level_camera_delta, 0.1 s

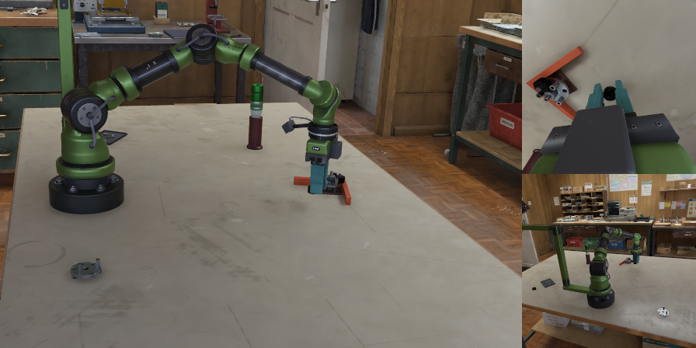R 164 583 1543, 0 100 0, -33 0 -94, 25. Camera 633, 2 34 94, 100 -5 0

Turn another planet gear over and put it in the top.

R501469507500488500476
